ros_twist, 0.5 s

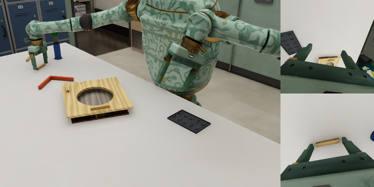R 490 -651 781, 0 0 -100, -86 -52 0, 94. L 436 327 994, 40 -15 -90, 85 -31 43, 96. Base. Camera 1081 906 1402, -58 -67 -46, -75 66 0

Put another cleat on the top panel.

right_twist: {linear: {x: 0.001, y: -0.001, z: -0.012}, angular: {x: 0.00, y: 0.00, z: 0.00}}
right_gripper: {position: 0.066}
left_twist: {linear: {x: 0.000, y: 0.000, z: 0.000}, angular: {x: 0.00, y: 0.00, z: 0.00}}
left_gripper: {position: 0.096}
cmd_vel: {linear: {x: 0.000, y: 0.000}, angular: {z: 0.000}}
